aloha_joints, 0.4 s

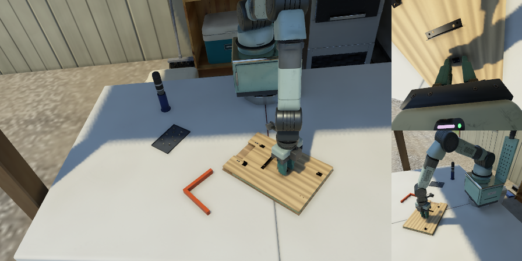R joints -15 58 -9 97 17 26 -49, 492 47 800, 0 0 -100, -69 72 0, 27. Camera 1205 -51 1654, -72 -19 -67, -10 98 -16
[-0.266, 1.020, -0.153, 1.698, 0.300, 0.453, -0.850, 0.29]

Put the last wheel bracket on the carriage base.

[-0.263, 1.032, -0.149, 1.691, 0.300, 0.445, -0.850, 0.29]
